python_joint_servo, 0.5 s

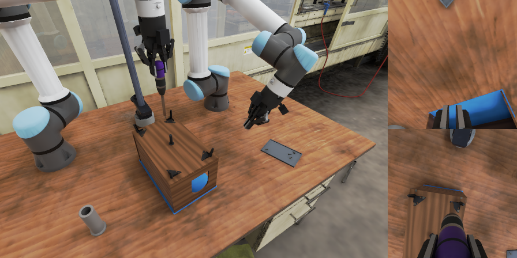R joints 49 -3 87 84 89 35, 262 23 1146, -1 1 -100, -25 97 1, 34. L joints -12 -3 118 97 71 -130, 453 287 938, -22 -38 -90, 90 -43 -4, 8. Camera 861 -183 1394, -67 38 -64, 50 87 -2
right.servo_j([0.859, -0.053, 1.525, 1.470, 1.560, 0.605])
right.gripper.move(0.034)
left.servo_j([-0.211, -0.059, 2.059, 1.686, 1.241, -2.274])
left.gripper.move(0.008)

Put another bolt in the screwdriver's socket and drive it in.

right.servo_j([0.859, -0.056, 1.551, 1.495, 1.559, 0.604])
right.gripper.move(0.024)
left.servo_j([-0.197, -0.003, 2.110, 2.037, 1.537, -2.152])
left.gripper.move(0.009)
